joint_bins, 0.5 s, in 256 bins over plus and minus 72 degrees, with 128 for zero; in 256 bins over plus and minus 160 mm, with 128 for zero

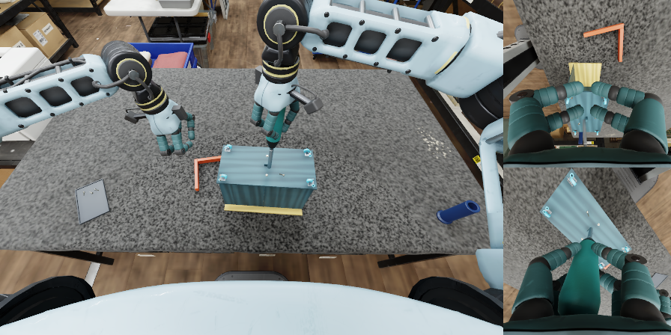R joints 100 26 -88 99 -81 96 120, 442 -49 1101, 1 -2 -100, -70 72 -2, 12, tips 19 -15 129, 19 13 128, -19 6 128, -19 -7 128. L joints 89 55 -90 109 -83 80 49, 453 172 1021, -2 -21 -98, 100 -6 0, 8, tips 19 12 109, 19 -12 109, -19 -12 109, -19 12 109. Torso joints 756. Base. Head 0 58. Camera 123 1 1441, 53 0 -85, 0 -100 0

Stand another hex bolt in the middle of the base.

129 128 128 125 128 129 125 0 128 128 128 128 128 129 129 129 127 128 128 128 128 128 128 128 128 128 128 18 128 128 128 128 128 128 128 128 128 128 128 128 128 128 128 128 128 128
